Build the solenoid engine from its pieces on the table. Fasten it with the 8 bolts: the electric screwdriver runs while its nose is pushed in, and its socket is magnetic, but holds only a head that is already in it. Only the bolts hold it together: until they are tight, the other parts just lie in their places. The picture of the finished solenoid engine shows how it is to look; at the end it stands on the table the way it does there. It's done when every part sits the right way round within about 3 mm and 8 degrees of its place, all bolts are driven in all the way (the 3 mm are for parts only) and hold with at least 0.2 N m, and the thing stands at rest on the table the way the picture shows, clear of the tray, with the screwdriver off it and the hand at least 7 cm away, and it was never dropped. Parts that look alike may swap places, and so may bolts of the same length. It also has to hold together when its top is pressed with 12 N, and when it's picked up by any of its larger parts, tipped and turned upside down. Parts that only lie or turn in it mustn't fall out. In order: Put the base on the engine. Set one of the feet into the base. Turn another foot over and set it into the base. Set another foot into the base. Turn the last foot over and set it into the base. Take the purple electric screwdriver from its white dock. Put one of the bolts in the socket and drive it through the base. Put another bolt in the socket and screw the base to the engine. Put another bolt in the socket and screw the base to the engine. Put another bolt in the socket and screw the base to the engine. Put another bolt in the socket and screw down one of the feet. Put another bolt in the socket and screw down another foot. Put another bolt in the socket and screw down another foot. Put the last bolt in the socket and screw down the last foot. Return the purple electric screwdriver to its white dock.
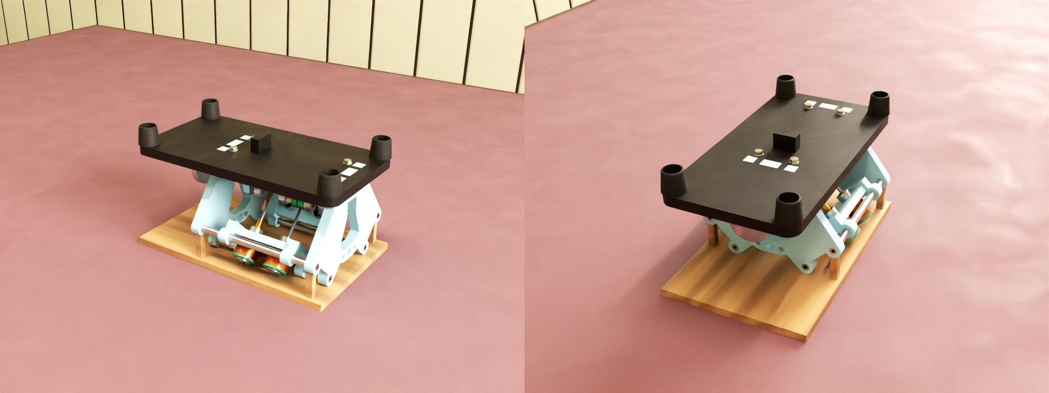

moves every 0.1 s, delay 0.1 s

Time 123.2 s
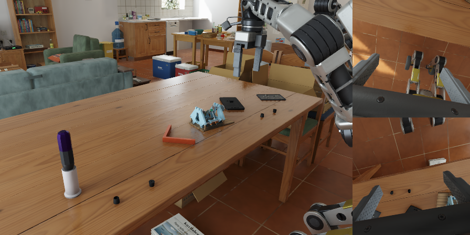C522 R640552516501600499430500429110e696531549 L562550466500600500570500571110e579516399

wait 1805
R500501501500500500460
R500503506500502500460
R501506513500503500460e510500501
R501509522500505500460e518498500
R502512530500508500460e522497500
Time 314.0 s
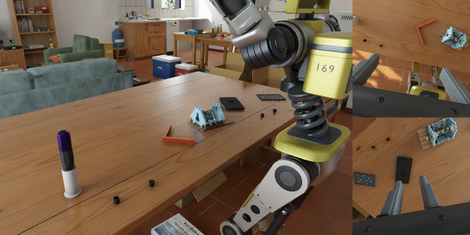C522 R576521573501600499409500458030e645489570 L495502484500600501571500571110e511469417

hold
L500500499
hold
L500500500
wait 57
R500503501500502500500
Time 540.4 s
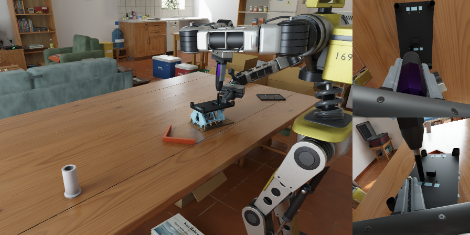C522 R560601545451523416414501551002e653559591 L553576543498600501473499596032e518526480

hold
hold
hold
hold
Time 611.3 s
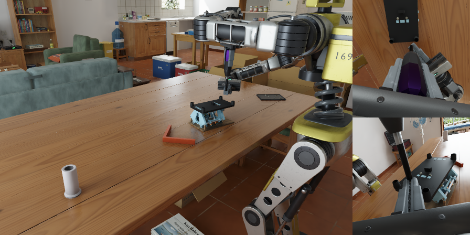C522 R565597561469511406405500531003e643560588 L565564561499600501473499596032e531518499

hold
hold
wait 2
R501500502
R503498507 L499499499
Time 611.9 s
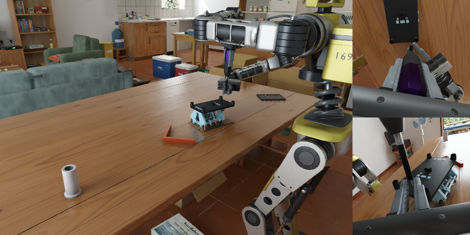C522 R565597561469511406405500531010e643560588 L565564561499600501473499596032e531518499

R506497513501501499500 L497499498
R512498519503501496500 L491499493
R518501523505501493500 L484499488
R523504525507502490500 L474499481
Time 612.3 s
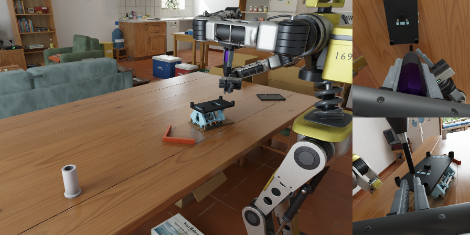C522 R568596567468514406405502532010e645558590 L563564560499600501473499596032e529518497

R527507525508502487500 L466499475
R530509526509503486500e522482513 L461498471
R531510526510504485500 L460498471
R530509526510505485500 L461500472
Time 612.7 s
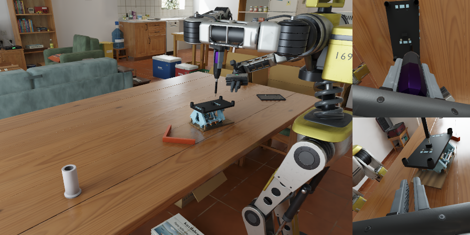C522 R579599578469531410408515537010e654552595 L549564550499600501473499596032e520519485

R530509526510505485500 L465502474
R531509526510505485500 L472505479
R531508527511506486500 L480507485
R532509527511506487500 L488509492
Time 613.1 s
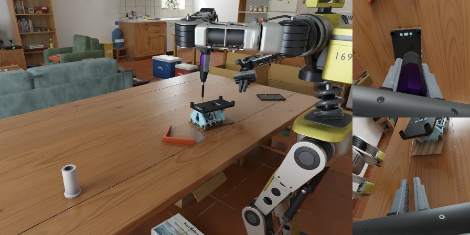C522 R592603589472550418417529547010e664545598 L534565539499600501473499596032e514520470

R532509527511507487500 L495510496
R531509527510508487500 L499509499
R531508527511508487500 L500506500
R531508527511508487500
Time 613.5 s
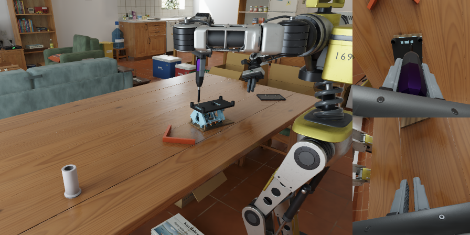C522 R606607601475568431429536561010e673540599 L530570536499600501473499596032e513522467

R532508527511509488500 L500500500
R532508527512510489500e517487499
R532507528512510489500
R531507528512510490500
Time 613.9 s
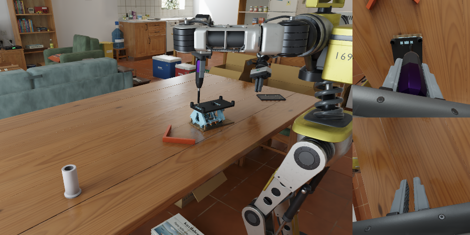C522 R620610613481583447446536576010e681535599 L530571536498600501473499596032e513523467

R531508528512510491500
R531507528512510491500
R532507528512511491500
R531507528513511492500
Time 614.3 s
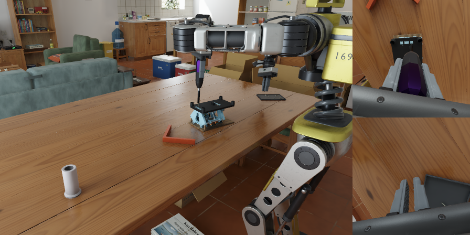C522 R634613625487593465463528589010e687532597 L530571536498600501473499596032e513523467

R531507529513512493500
R531507528513512493500
R531507527513511494500
R526509523511509495500
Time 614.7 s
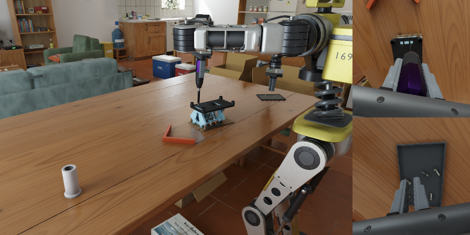C522 R648617638494599485483514598010e692530595 L530571536498600501473499596032e513523467

R520512518508507496500
R512514511505504498500
R506514505503502499500
R502511501
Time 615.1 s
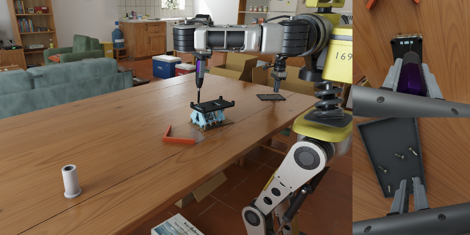C522 R657621646498600498494502600010e694531595 L530571536498600501473499596032e513523467

R500507500
R499503500
hold
hold
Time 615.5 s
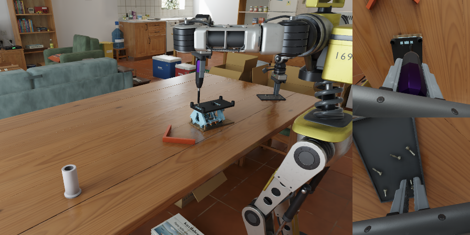C522 R657625646499600499494501600010e692532595 L530571536498600501473499596032e513523467

hold
hold
hold
hold
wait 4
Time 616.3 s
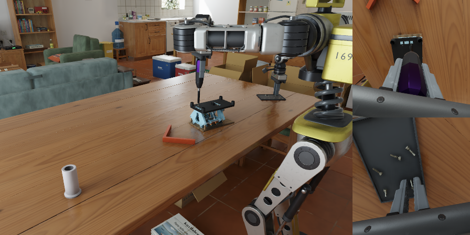C522 R657625646499600499494501600010e692532595 L530571536498600501473499596032e513523467

hold
hold
hold
hold
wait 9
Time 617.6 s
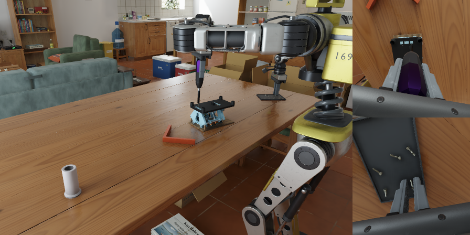C522 R657625646499600499494501600010e692532595 L530571536498600501473499596032e513523467

hold
hold
hold
hold
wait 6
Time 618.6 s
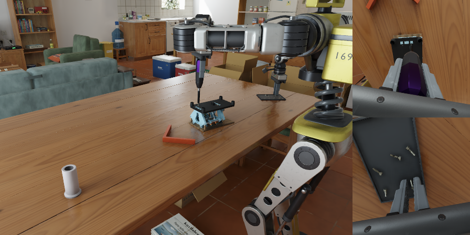C522 R657625646499600499494501600010e692532595 L530571536498600501473499596032e513523467

hold
hold
hold
hold
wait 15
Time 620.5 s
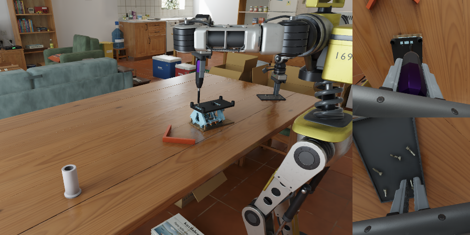C522 R657625646499600499494501600010e692532595 L530571536498600501473499596032e513523467

hold
hold
hold
hold
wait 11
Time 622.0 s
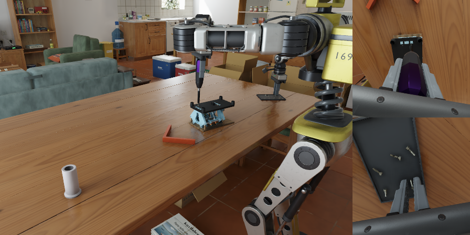C522 R657625646499600499494501600010e692532595 L530571536498600501473499596032e513523467

hold
hold
hold
hold
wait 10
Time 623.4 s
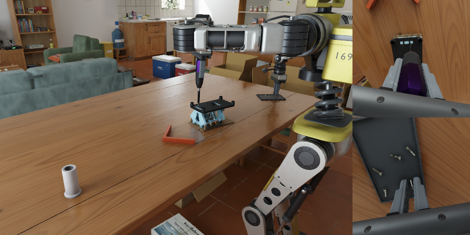C522 R657625646499600499494501600010e692532595 L530571536498600501473499596032e513523467

hold
hold
hold
hold
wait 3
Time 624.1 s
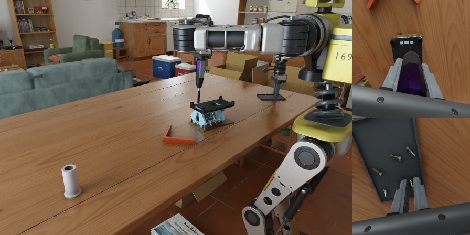C522 R657625646499600499494501600010e692532595 L530571536498600501473499596032e513523467

hold
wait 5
R500501500
R500503500 L500500500
R501505500500501500500 L500501500
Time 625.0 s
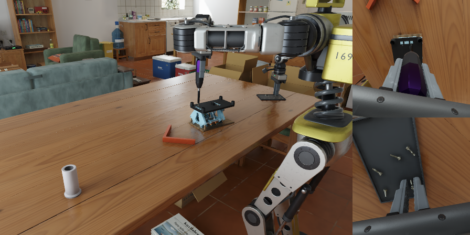C522 R657625646499600499494501600010e692532595 L530571536498600501473499596032e513523467

R501507500 L500501500
R500506500500500500490 L500501500
R500503500500500500500
L500500500
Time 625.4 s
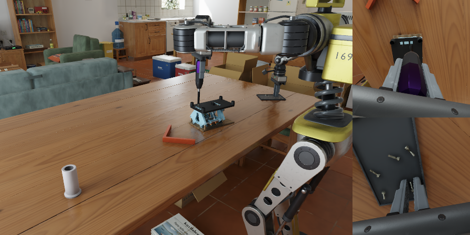C522 R658627646499600499495501600002e691533595 L530571536499600501473499596032e513523467

hold
L500499499
L501499500
hold
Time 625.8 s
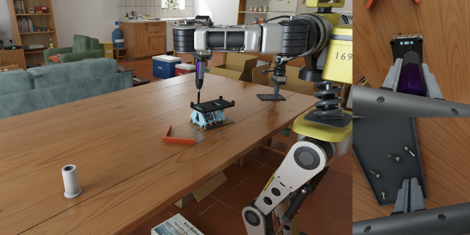C522 R658627646499600499495501600002e691533595 L530572536499600501473499596032e513523467

L501500501
L500501500
hold
hold
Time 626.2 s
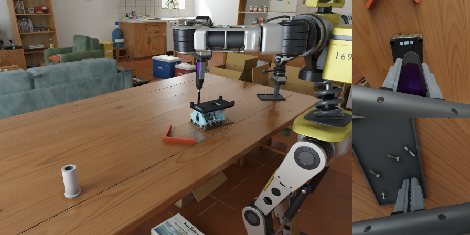C522 R658627646499600499495501600002e691533595 L530572536498600501473499596032e513524467

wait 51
R500501500
R500498500 L500501501
R499494499 L500503501
R494487497499502501500 L500504500
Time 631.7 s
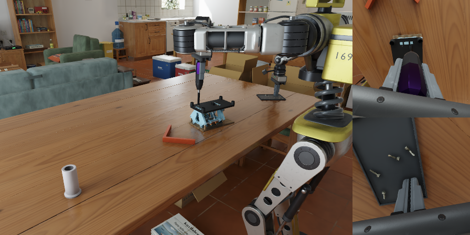C522 R658627646499600499495501600002e691533595 L530573537499600500473499596032e513524467

R488483494497506501500 L500505500
R481484489495509501500 L500505500
R473486485494512502500e495494503 L500507500
R467488482493515503500
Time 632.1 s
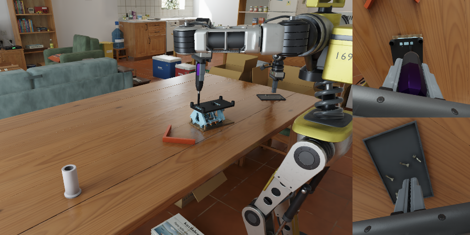C522 R651620642497600494505506600002e692531595 L531574536498600500473499596032e513524467

R465489480492516503500 L500505500
R464490479491516502500
R463489480491516502500
R463489480491516502500
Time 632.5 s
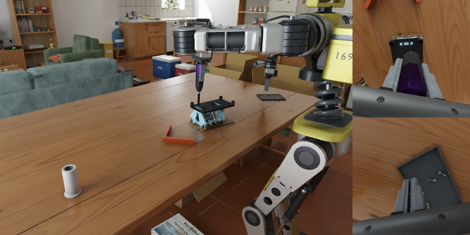C522 R636615634491598484529518594002e688530597 L531575536498600500473499596032e513525467

R464490478490516501500
R465490478490516500500
R466490479490516500500 L500505500
R466490478490516500500
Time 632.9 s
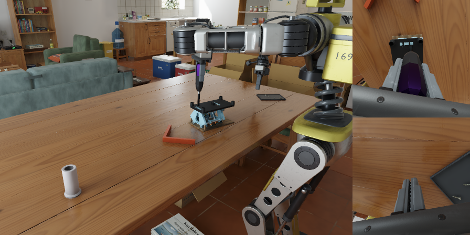C522 R620611624484595473550531581002e683531599 L531575536498600500473499596032e513525467

R465490477490515499500e485499504
R466491477490515499500
R467492476489515498500 L499504500
R467492475488515498500
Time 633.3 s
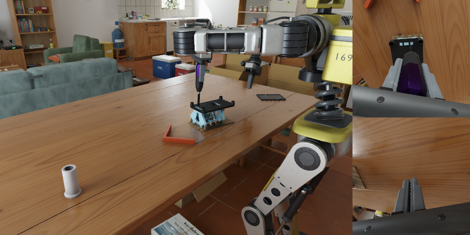C522 R606606614478590463567541561002e676531600 L530575536498600500473499596032e513525467

R467492475489514498500
R468493475489514497500
R469494474488514497500
R470494474488514497500 L500505500
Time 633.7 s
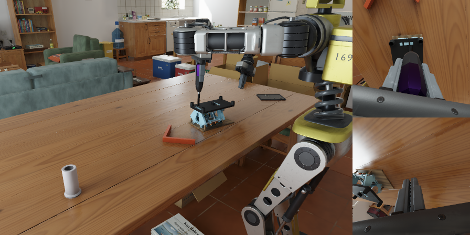C522 R591603603472584453580547537002e669533601 L530575536499600500473499596032e513525467

R471494473488513496500
R470494472487513496500
R470494472487513495500
R471495472487513495500e482502499
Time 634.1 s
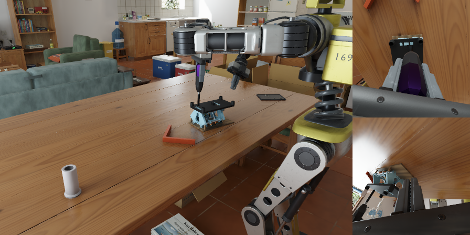C522 R578600591467576444588546511002e662535601 L530575536498600500473499596032e513525467

R472496471487512495500 L500505500
R472496471487511494500
R472496470487511494500
R473496470486511494500
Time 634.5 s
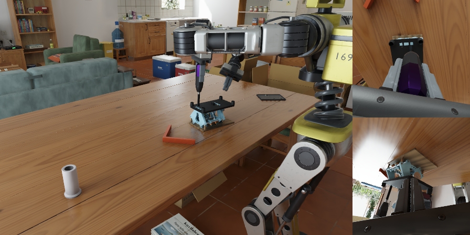C522 R566598578463567436592538486002e654537600 L530575536498600500473499596032e513525467

R474496469486511493500
R474497469486510493500
R474498469486509493500
R474498469486509493500
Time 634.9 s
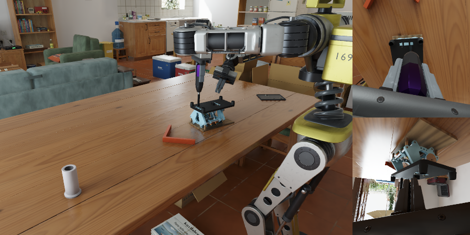C522 R555597564459557429591523465002e646541598 L530575536498600500473499596032e513525467

R474498469486509493500
R476501470488508493500
R479504473490506494500
R484508478493504496500
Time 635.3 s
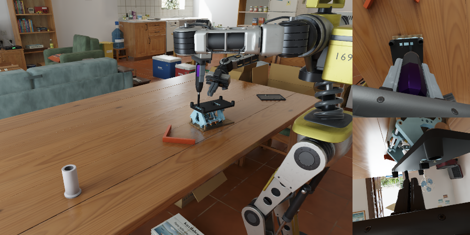C522 R544597551455547424587505452002e637546594 L530575536498600500473499596032e513525467

R488510484496503498500 L500505500
R492510490
R496509495
R498506498
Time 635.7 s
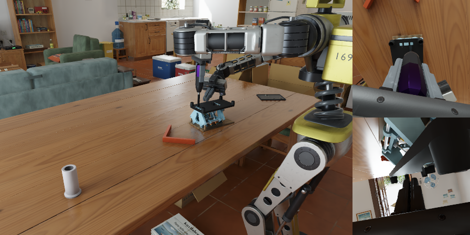C522 R539601544454544423586500448002e631550590 L530576536498600500473499596032e513525467

hold
R500502500
hold
hold
